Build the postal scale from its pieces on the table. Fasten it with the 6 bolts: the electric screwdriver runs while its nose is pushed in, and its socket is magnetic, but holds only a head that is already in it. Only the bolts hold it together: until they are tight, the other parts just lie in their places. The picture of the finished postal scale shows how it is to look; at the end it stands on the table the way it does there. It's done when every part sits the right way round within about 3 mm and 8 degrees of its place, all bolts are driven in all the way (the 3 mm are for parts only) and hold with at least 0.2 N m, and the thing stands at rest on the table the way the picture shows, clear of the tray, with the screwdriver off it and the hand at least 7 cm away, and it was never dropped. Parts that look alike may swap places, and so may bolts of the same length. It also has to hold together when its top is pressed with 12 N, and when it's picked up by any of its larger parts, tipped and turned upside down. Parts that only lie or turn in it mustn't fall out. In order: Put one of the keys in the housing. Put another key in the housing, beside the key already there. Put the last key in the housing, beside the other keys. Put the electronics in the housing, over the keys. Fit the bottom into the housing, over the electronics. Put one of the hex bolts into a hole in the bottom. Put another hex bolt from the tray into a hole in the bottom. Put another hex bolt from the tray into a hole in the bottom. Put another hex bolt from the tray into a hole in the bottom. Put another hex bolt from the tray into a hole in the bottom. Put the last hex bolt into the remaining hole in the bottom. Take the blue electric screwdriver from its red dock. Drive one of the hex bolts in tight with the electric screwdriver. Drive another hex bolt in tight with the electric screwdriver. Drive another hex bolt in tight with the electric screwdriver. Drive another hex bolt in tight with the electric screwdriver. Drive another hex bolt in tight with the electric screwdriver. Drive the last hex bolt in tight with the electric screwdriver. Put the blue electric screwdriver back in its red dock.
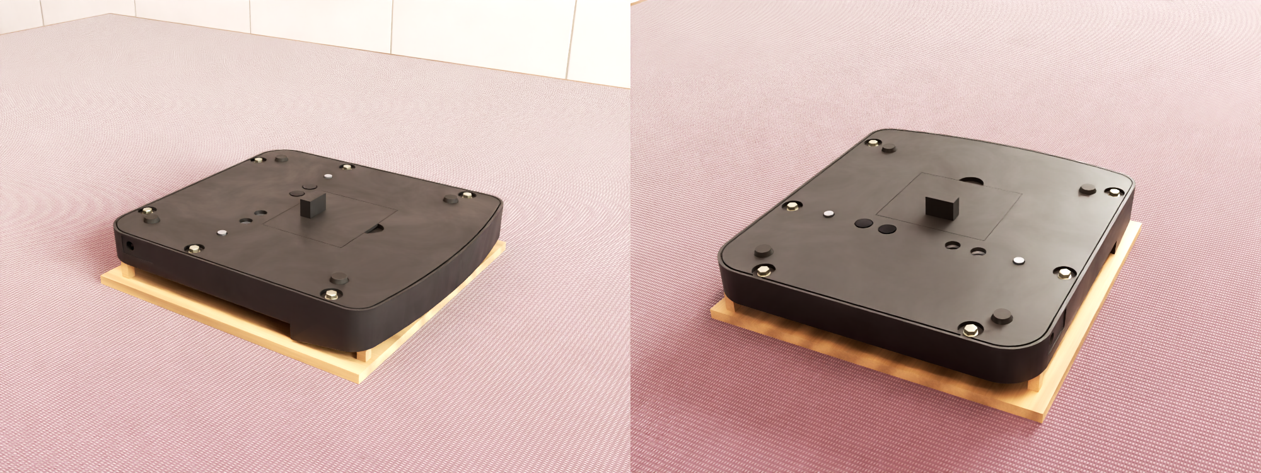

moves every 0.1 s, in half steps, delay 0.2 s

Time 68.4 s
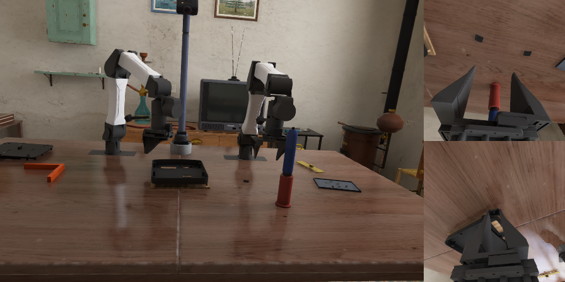C513 R443581527498600502503498600021 L550572497499600501600501509075

R564534552501408498500
R560540557503414499500
R550544559505424498500
R538546552507438499500
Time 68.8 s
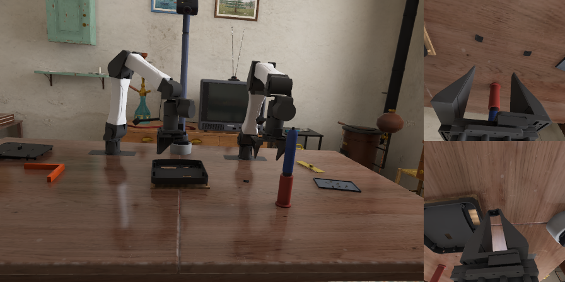C513 R454585536499600501456499590021 L550572497499600501600501509075

R525544542509454500500
R510540526509472500500
R500534511508486501500
R496526505
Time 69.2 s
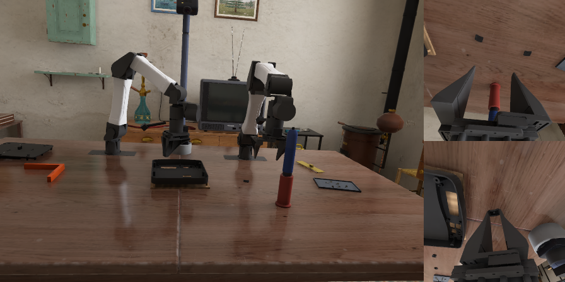C513 R457589541498600503439497579021 L550572497499600501600501509075

hold
hold
hold
hold
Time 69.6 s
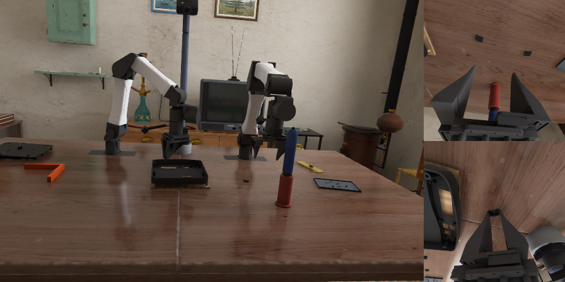C513 R457591542499600504437496578021 L550572497499600501600501509075

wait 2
R497514503
R499516502499500502500
R502522501495500502500
R499526502494500504500
R496530500493500506500
R495528502493500506500
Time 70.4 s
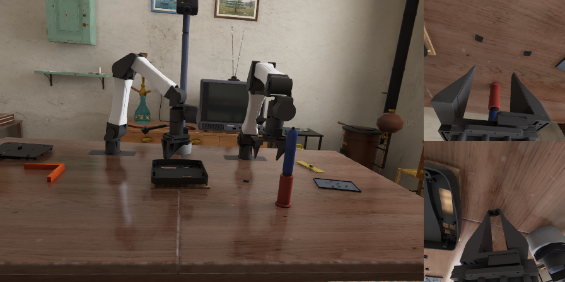C513 R458591542499600504437497578021 L550572497499600501600501509075

R495526502493500506500
R495522502493500506500
R496522500
R496520500
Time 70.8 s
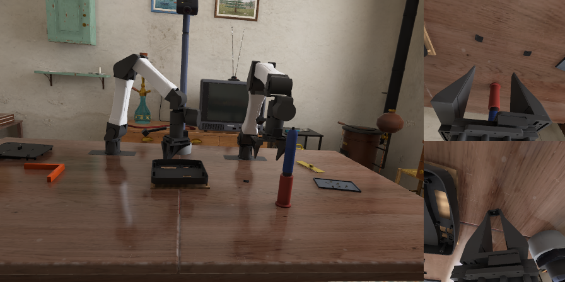C513 R458594542498600502437497577021 L550572497499600501600501509075

R494518499496500505500
R494516499496500505500
R493514501
R493512501
